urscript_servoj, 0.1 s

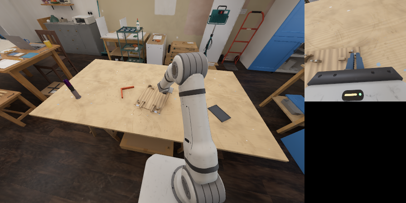R joints -21 40 104 -98 24 -55, 711 151 58, 68 -17 -71, -24 -97 0, 6. Torso joints 405. Base. Head 10 48. Camera 1 164 675, 66 12 -74, 18 -98 0
servoj([-0.3646, 0.7042, 1.8151, -1.7086, 0.4249, -0.9637])
rq_move(241)
set_torso([0.405])
set_base([0.000, 0.000, 0.0000])
set_head([0.1824, 0.8363])

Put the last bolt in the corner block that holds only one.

servoj([-0.3489, 0.7104, 1.7997, -1.7421, 0.3933, -0.9464])
rq_move(255)
